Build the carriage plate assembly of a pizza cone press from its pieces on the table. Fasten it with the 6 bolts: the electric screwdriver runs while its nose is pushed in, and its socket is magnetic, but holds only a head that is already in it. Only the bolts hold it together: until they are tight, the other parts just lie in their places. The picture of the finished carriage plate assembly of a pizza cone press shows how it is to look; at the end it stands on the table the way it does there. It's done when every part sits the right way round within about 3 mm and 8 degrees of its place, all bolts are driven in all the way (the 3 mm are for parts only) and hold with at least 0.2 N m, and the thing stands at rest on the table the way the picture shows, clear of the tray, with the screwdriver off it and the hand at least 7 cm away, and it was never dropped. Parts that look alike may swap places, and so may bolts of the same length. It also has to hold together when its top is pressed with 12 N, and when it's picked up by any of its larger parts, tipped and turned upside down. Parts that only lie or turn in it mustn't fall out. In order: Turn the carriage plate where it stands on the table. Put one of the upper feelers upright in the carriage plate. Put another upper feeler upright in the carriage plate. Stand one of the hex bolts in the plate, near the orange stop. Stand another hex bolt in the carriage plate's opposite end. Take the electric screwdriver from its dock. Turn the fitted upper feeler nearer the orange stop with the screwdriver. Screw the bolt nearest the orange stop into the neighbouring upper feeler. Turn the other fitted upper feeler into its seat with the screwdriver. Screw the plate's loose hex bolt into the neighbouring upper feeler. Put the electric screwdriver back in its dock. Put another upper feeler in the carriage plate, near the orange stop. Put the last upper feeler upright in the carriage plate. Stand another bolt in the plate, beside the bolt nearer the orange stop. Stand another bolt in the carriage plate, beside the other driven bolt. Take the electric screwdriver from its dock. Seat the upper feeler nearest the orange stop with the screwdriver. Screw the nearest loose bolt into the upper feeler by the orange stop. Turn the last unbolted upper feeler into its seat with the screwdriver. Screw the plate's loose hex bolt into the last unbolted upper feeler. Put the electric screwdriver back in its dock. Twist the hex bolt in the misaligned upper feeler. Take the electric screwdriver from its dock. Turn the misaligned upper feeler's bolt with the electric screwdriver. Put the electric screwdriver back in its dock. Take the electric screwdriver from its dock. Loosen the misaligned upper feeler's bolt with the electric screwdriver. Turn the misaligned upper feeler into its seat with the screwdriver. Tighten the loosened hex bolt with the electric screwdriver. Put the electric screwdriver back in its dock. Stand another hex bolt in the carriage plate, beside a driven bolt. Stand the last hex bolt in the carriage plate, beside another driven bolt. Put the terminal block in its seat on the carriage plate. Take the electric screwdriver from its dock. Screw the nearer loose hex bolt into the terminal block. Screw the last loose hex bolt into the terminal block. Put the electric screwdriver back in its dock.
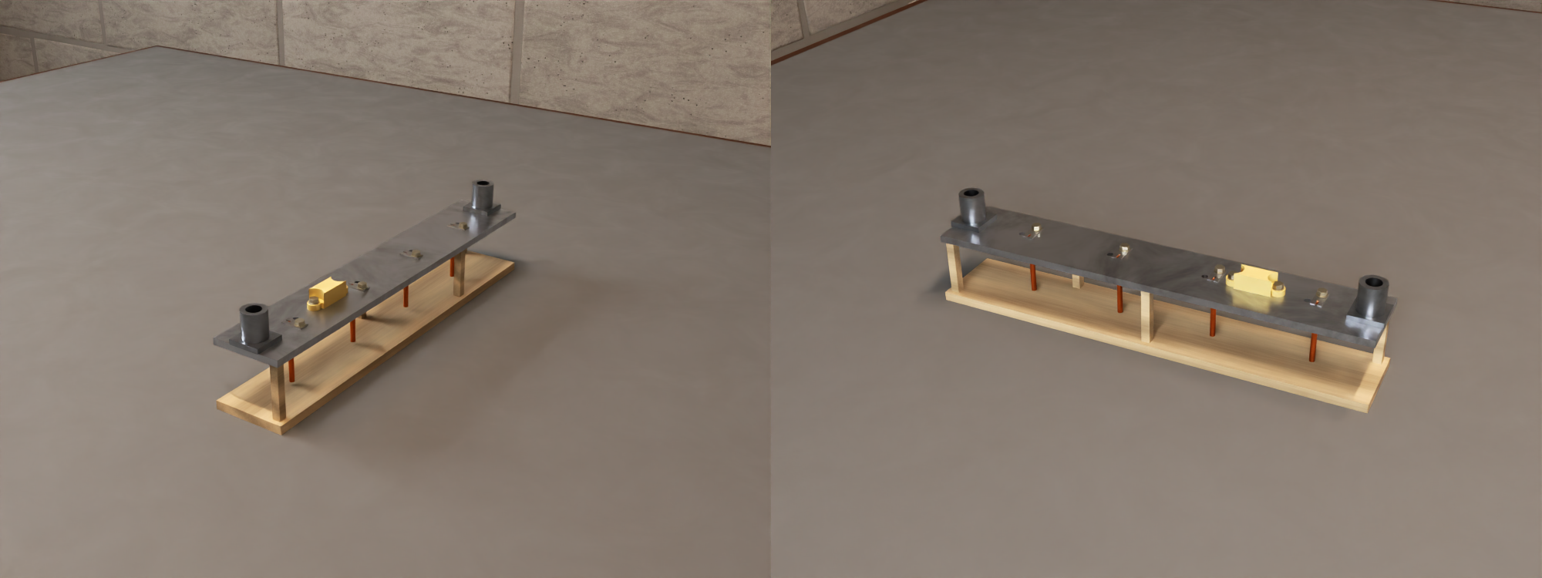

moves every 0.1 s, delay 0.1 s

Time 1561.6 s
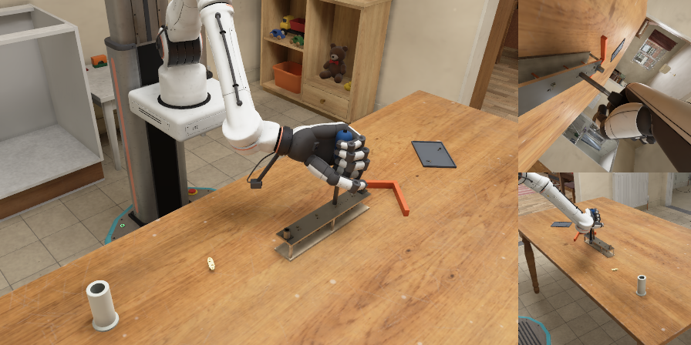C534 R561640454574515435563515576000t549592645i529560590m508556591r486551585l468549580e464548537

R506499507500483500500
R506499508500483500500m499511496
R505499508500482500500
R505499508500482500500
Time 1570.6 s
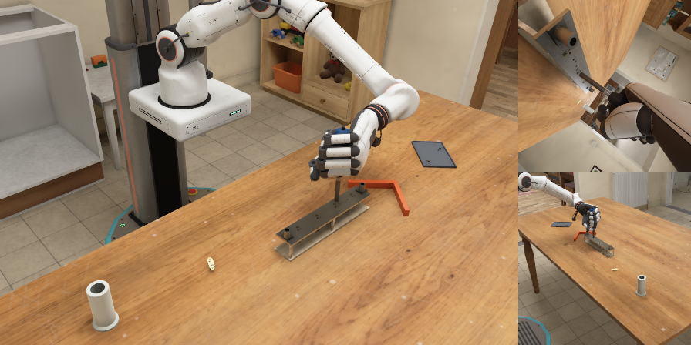C534 R525639468402518496507517402000t549592645i529560590m508556591r486551584l468549580e506567553

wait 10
Ri500500495
hold
hold
hold
hold
hold
hold
hold
hold
hold
Ri499501495r499511496
hold
hold
R498499500499500498500
R497500499499501498500m500511496
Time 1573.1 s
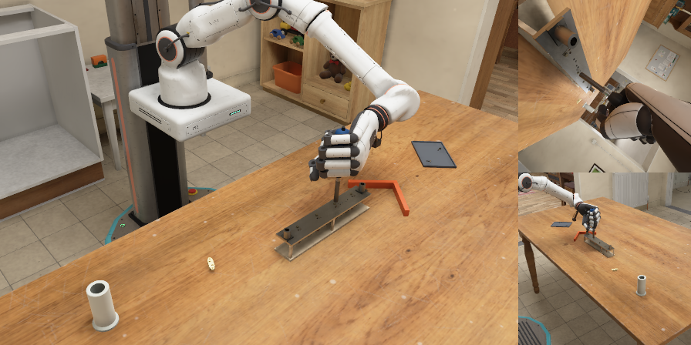C534 R525639468402517497506517402000t549592645i529559590m508555591r486551585l468549580e506568553

R497501499
hold
R499500500
hold
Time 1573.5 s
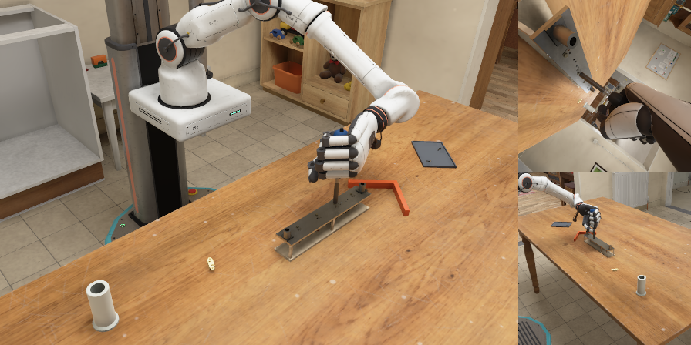C534 R525640468402518498505516401000t549592645i529559590m508555591r486551585l468549580e506568552

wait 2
Ri500501495
R498498501500500500500
hold
R499500501m499511496
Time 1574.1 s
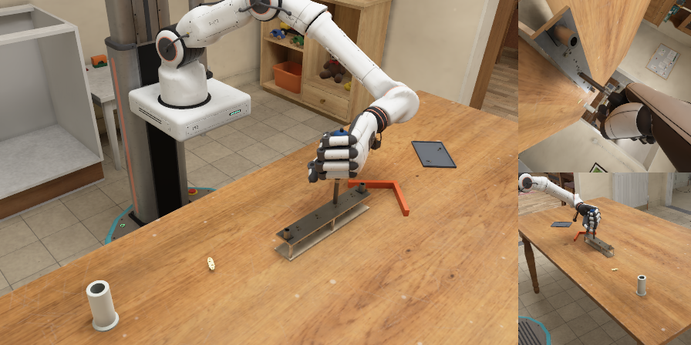C534 R524640468402517498505516401000t549592645i529559590m508555591r486551585l468549580e506569552

hold
R499500500
hold
R499500500
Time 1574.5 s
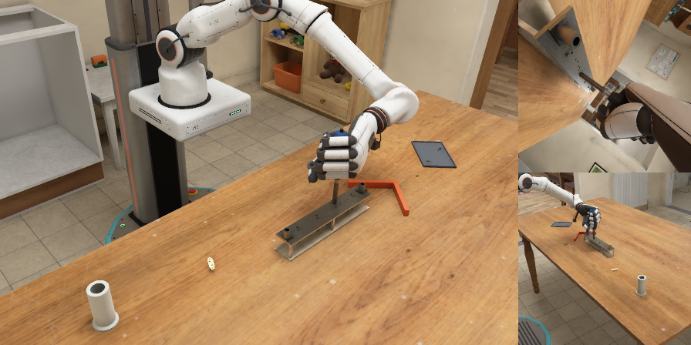C534 R525640468402517498505516402000t549592645i529559590m508555591r486551585l468549580e506569552

Rr498510496l500507490
R499500501
hold
R499499501
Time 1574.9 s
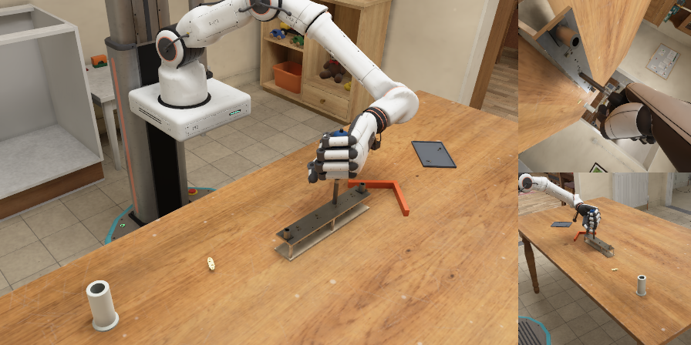C534 R524640468402518498505516401000t549592645i529559590m508555591r486551585l468549580e506569552

R498499501
R498499500
hold
hold
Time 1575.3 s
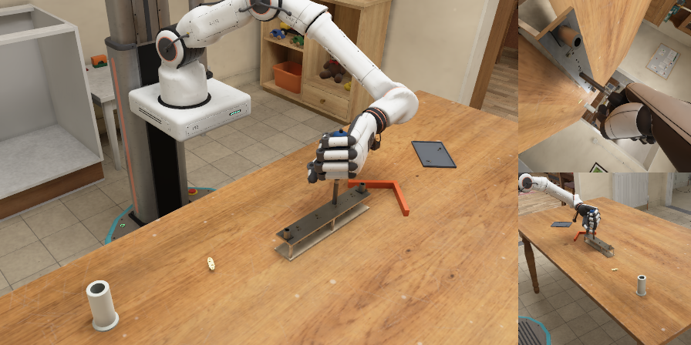C534 R524641468402518498505516401000t549592645i529559590m508555591r486551585l468549580e506569552

R499499499
hold
R499500500
R498499499499497499500m499512497
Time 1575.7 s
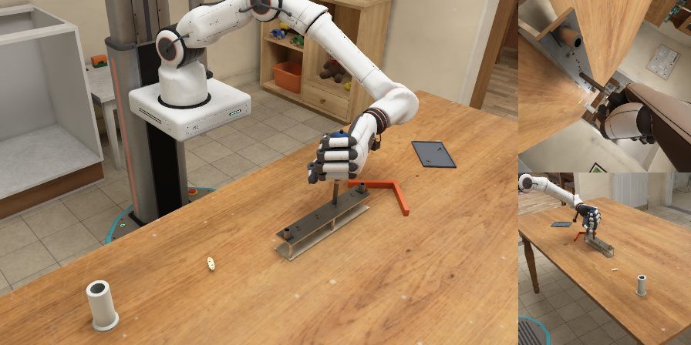C534 R525641468402517498505517402000t549592645i529559590m508555591r486551585l468549580e506569552

R498500497499495499500i500501496
R498500497500494500500
R498500496500493500500
R498500496499493499500
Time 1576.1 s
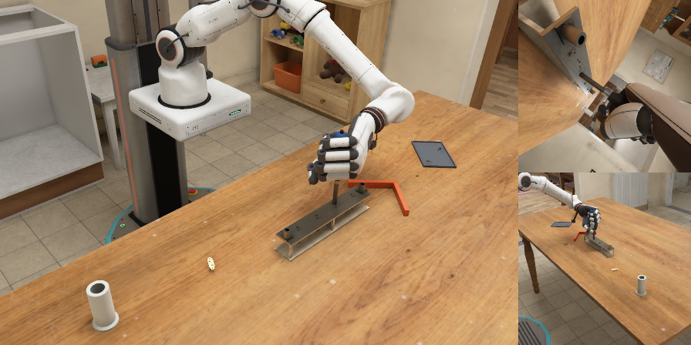C534 R525641467402517491512517402000t549592645i529559590m507556591r486551585l468549580e505566553

R498500497499493499500
R499499497500494500500
R499499496500494500500
Rr499510495
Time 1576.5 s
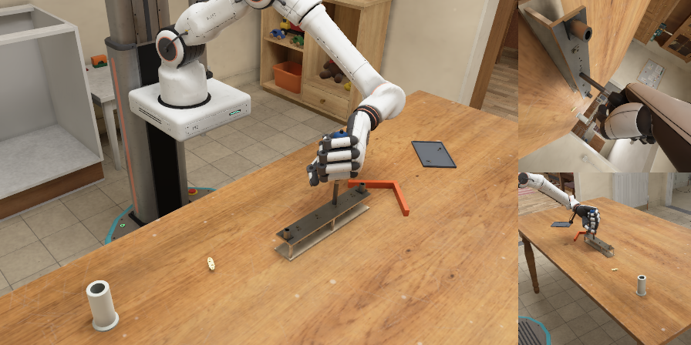C534 R525641464403518481522517404000t549592645i529559590m507556591r486551585l468549580e503562555

R498499499499498500500l501507491
R499499500
Rm500511496
hold
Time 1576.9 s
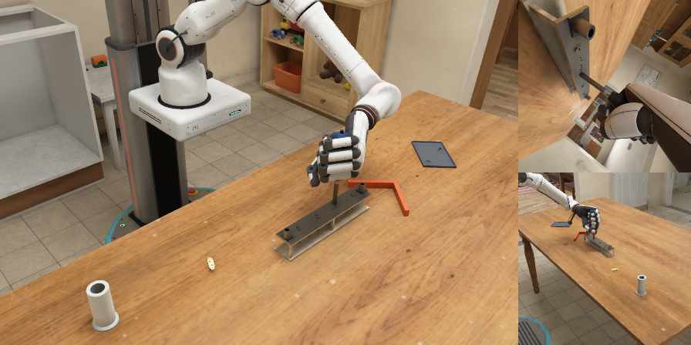C534 R525641464404517476527516405000t549592645i529559590m507556591r486551584l468549580e502560556

Ri499501496
hold
hold
Rr499511496
Rl500507491
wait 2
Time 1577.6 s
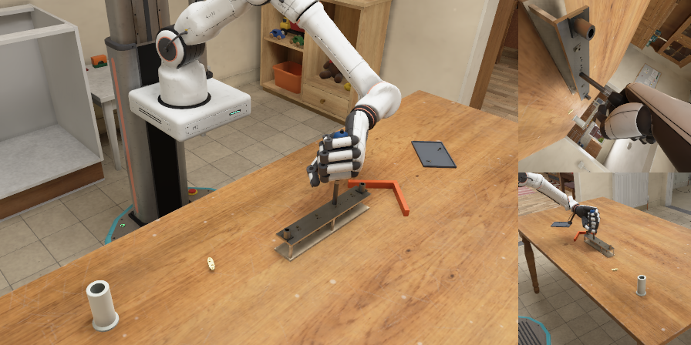C534 R525641464404517476526516405000t549592645i529560590m508555591r487551585l469549580e502560556

hold
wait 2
R499499498500497500500
R500499494500490500500r498510496
R501499492499485500500
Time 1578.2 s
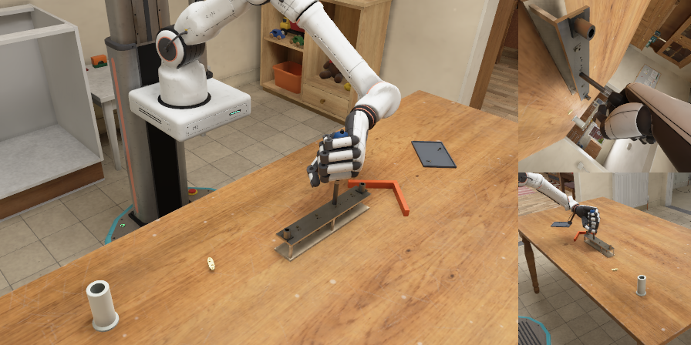C534 R525641463405518475528516405000t549592645i529560590m508556591r487551585l468549580e502559556

R501498492499483499500i500501495
R502498492499483499500
R502498492500483499500
R502499492500483499500
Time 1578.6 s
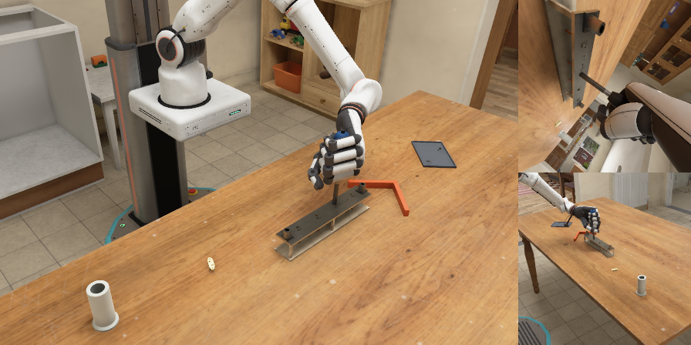C534 R527641459413516453550516415000t549592645i529559590m508555591r486551585l468549580e496552559

R503499492500483499500
R504499492500483499500
R504499492500483499500
R504499493501483499500m499511497
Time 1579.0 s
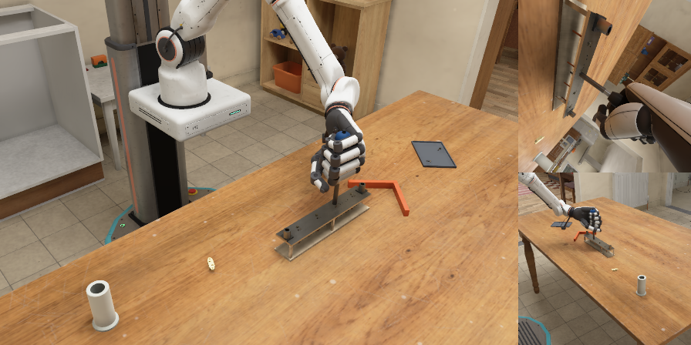C534 R530641454428516432569516430000t549592645i529559590m508555591r486551585l468549580e490546561

R505498493500483499500
R505498494500483499500
R505499494501483499500
R506499494501483499500
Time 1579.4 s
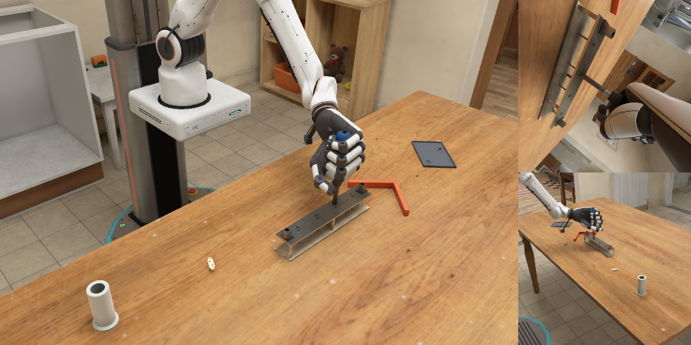C534 R534641451447516417585516449000t549592645i529559590m508556591r486551585l468549580e483541561

R507498495500483499500
R507499496500483499500
R507499496501483499500
R508498496501483499500
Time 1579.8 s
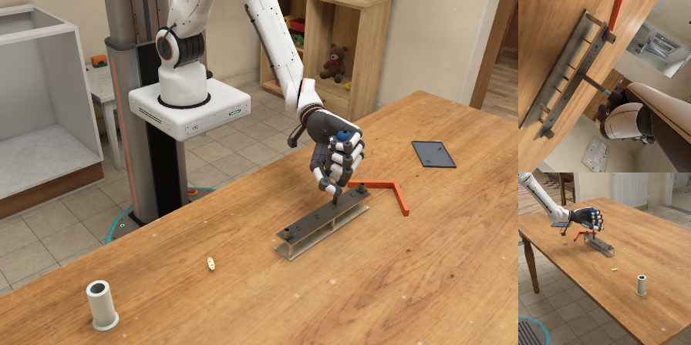C534 R538641449466516407594516469000t549592645i529559590m508555591r486551585l468549580e477539560

R508498497500482499500m499511496
R508498498500482499500
R508499498501483499500
R506499498501487499500
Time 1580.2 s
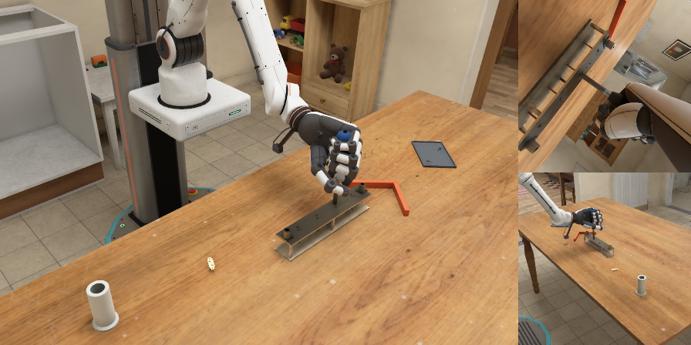C534 R544640447494515401599516497000t549592645i529559590m507555591r486551585l468549580e472538557

R503499499501493500500
hold
Ri500500496
hold
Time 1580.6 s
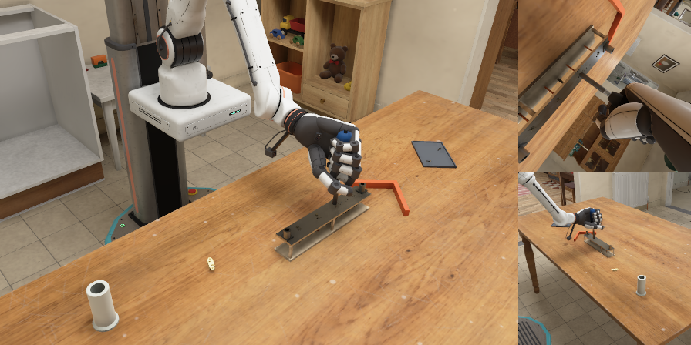C534 R547641447506516401598516508000t549592645i529559590m507555591r486551585l468549580e470538555

R500498501500497499500
R504498500500491499500
R508498500501485500500
R509499500501482500500
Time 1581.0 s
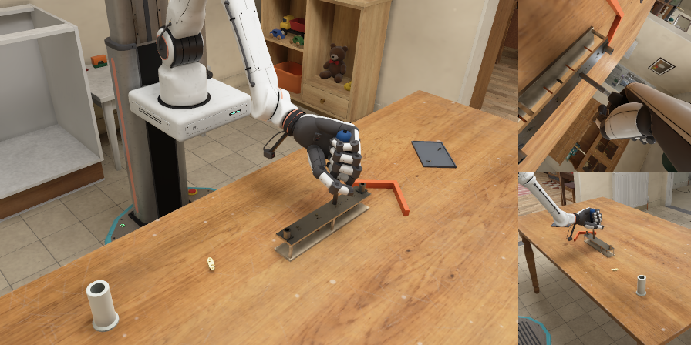C534 R548641447512516402598515514000t549592645i529559590m507555591r486551585l468549580e469538554

R509498501501482499500m500511496
R509499502501482500500
R509499502501482500500
R509500503501482500500
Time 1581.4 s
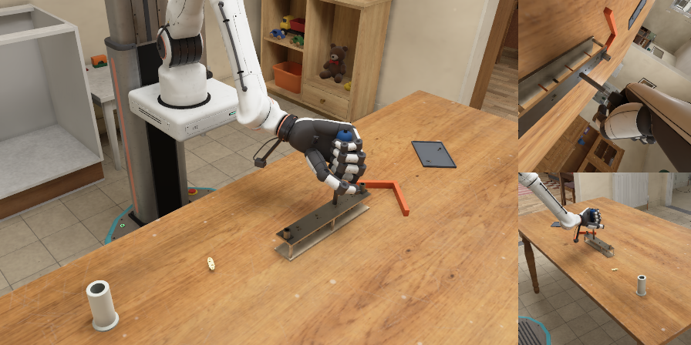C534 R553641448534516407592515536000t549592645i529559590m508555591r486551585l468549580e466540548

R509500504501482500500r499511496
R508499504500482500500i499501495
R508499505500482499500
R508499506501482499500
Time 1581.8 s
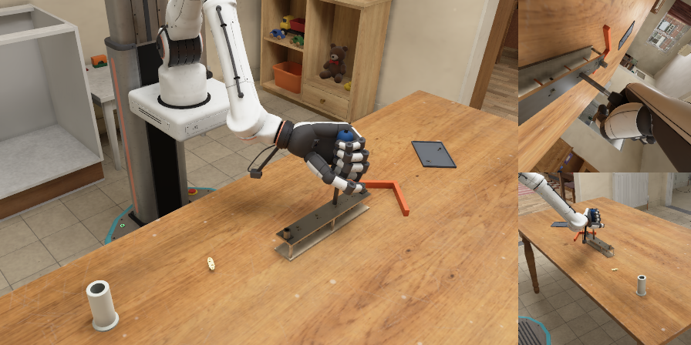C534 R558641451560516421577516562000t549592645i529559590m508555591r486551585l468549580e465544542

R507499506500482500500
R507499507500482500500
R507499507500482500500
R506499507500482500500
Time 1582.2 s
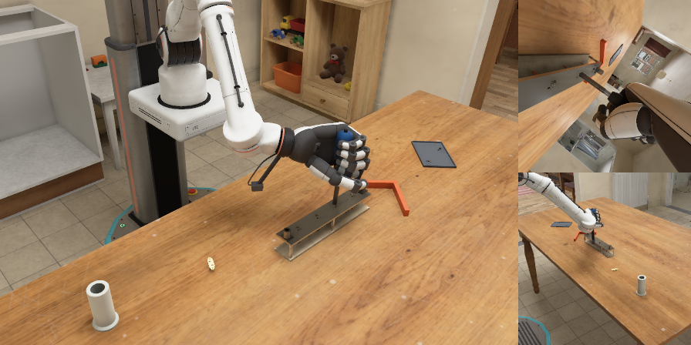C534 R563641455578516440558516580000t549592645i529559590m508555591r486551585l468549580e465550535

R505499508500482500500
R505498508500482500500
R505498509500482500500i500501496
R504498509500483500500
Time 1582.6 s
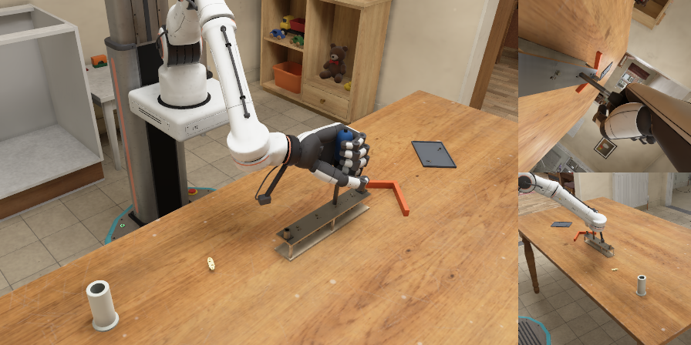C534 R566641460592516463534515593000t549592645i529559590m508555591r486551585l468549580e466558528

R503498510500483500500
R503499510500482500500
R503499510500482500500
R502499510500482500500m499512497
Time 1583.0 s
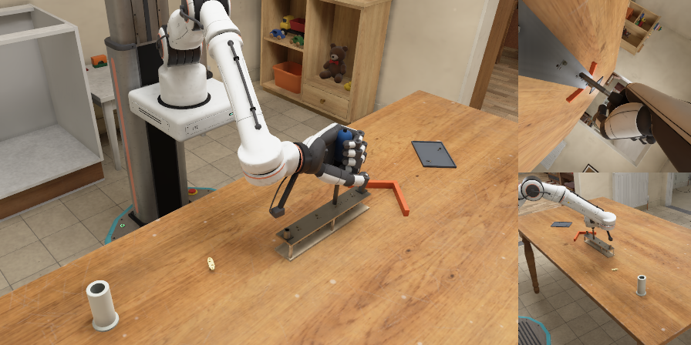C534 R567640464598516485512515598000t549592645i529560590m508555591r487551585l468549580e469569521

R501499509499485500500
R500500506500492500500
Ri500500495r498510495
R500499501
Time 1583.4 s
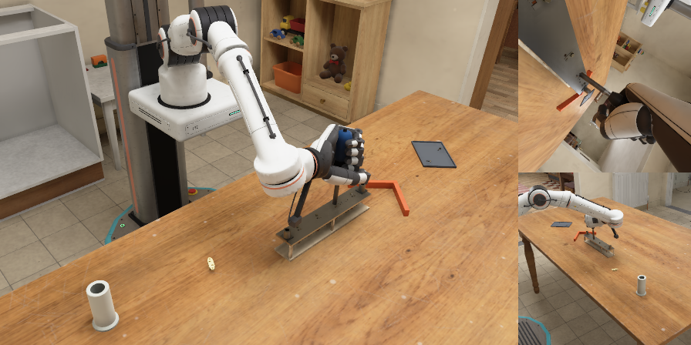C534 R567641469598516509489516598000t549592645i529560590m508556592r487551585l468549580e473580517

hold
hold
hold
Rm499511496
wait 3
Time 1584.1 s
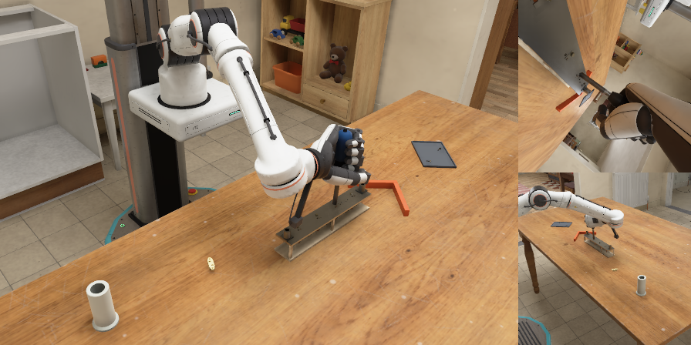C534 R567641470598516509488515598000t549592645i530559590m508555591r486551584l468549580e473580517

Ri499501495
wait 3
Rr499511496
hold
R499498500
R499497500
R499495500
R499494499499504501500
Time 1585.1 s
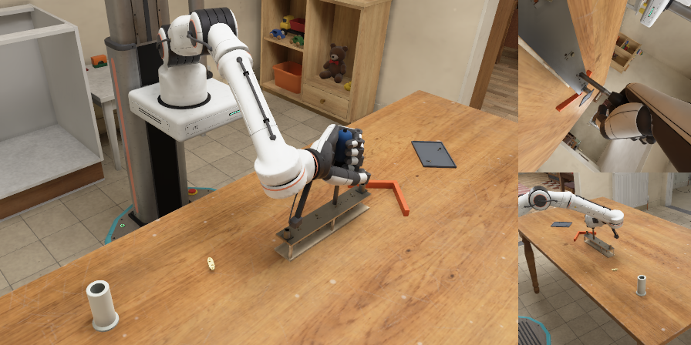C534 R567640469598516509488515598000t549592645i529559590m508555591r487551585l468549580e473580517

R499494496499510501500
R498497494499514502500
R497499494499515502500
R497498494499515502500r498510496
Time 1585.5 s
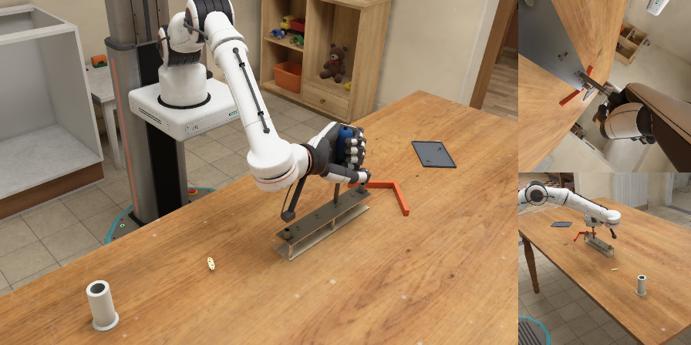C534 R567639467599515499498516599000t549592645i529559590m508555591r487551585l468549580e471572520

R497498493500515502500i500501495
R496498493500515502500
R496498494500515502500
R496498495500515502500
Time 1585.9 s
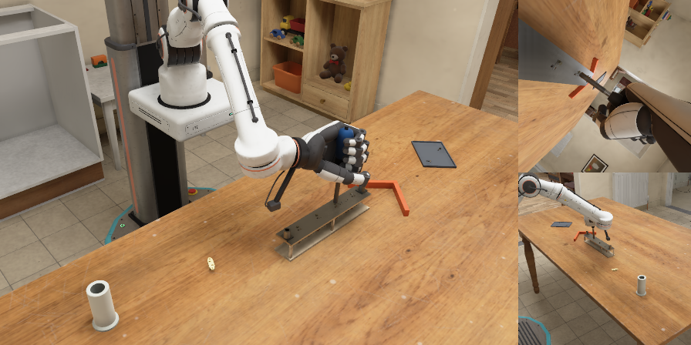C534 R567639462595516474523517596000t549592645i529559590m508555591r486551585l468549580e467562525

R496498495500514502500
R495497494500514501500
R495497494500514501500m500512497
R494497495501514501500
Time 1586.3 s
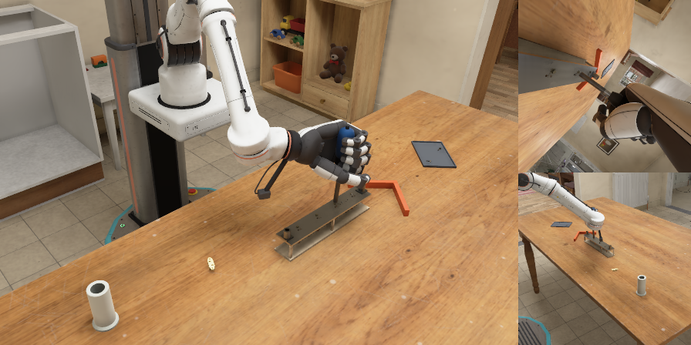C534 R565639458587516454544517588000t549592645i529559590m508555591r486551585l468549580e465554531

R493497496501514501500
R492498496500514501500l500507492
R492499496500515501500
R493499496501515501500
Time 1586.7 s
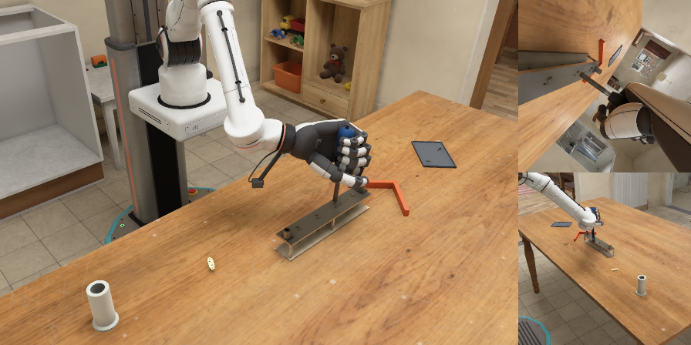C534 R562639454575517436561517577000t549592645i529560590m508556591r486551585l468549580e464547537

R493499496501514501500
R492499497501514501500
R492499497501514500500l501507491
R493498498501514500500m499511496
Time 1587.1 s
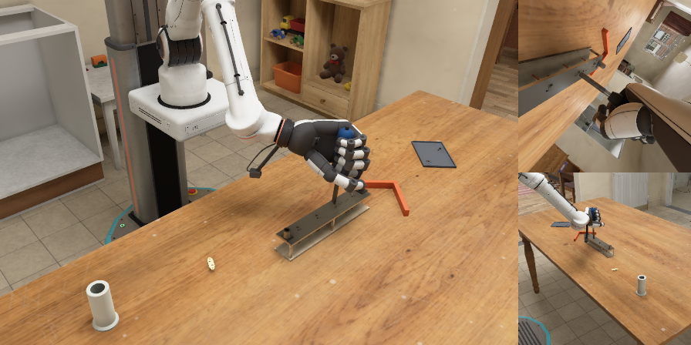C534 R558639451559517421577517562000t549592645i529560590m508556592r486551585l468549581e464543543

R492498498500515501500
R492497499500515501500
R493498500501514500500l500507491
R493498500501514500500
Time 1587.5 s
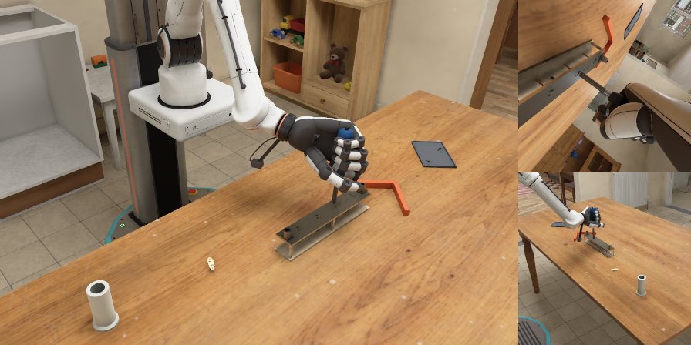C534 R554639449541517410588517544000t549592645i529560590m508556591r486551585l469549581e465539549

R492498500501514500500
R492498501500514500500
R492497500500515500500i500500496
R492499501501515500500
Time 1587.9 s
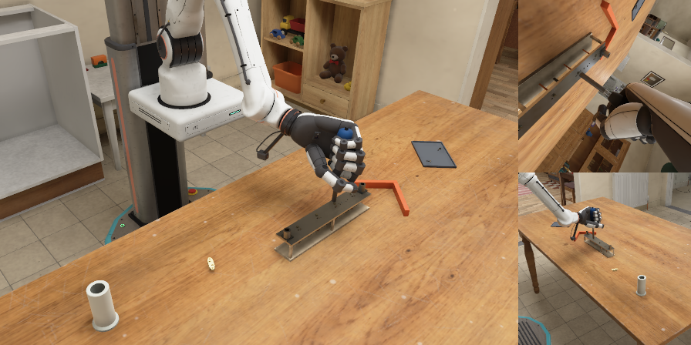C534 R550639448522517404595517524000t549592645i529559590m508555591r486551585l468549581e467537554

R492499501501514500500
R492498502500515500500
R492497502500515500500
R493497502500515500500
